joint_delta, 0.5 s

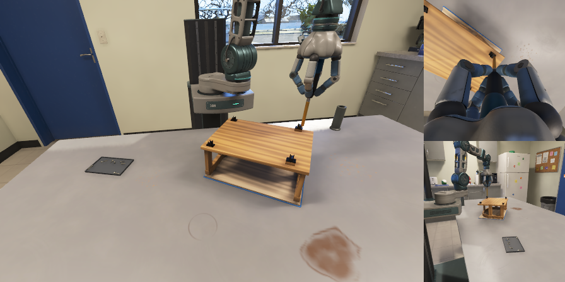R joints -35 6 2 109 1 69 -18, 485 248 274, 1 0 -100, 70 72 0, 19, tips 0 -19 155, 19 0 155, 0 19 155, -19 0 155. Torso joints 589. Base. Camera 1024 -125 448, -86 10 -51, 14 99 -4

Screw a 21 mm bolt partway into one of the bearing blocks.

R501501502507497493501485t500521488i468500478m500467477r533500477 B500500500
